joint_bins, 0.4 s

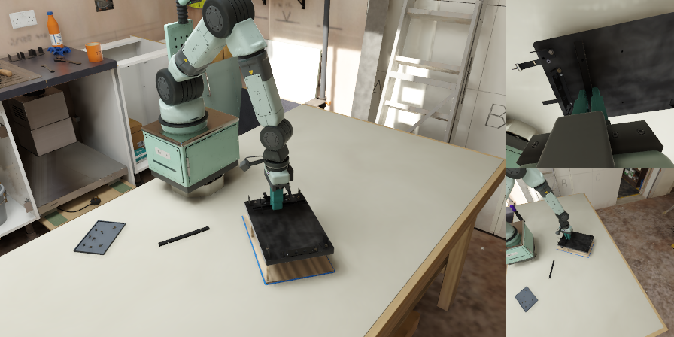R joints 9 42 9 122 -20 18 -37, 397 -42 104, 0 0 -100, 81 -59 0, 11. Camera 1074 -875 838, -59 64 -50, 75 66 -3

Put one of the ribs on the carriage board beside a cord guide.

126 133 126 127 127 124 129 20
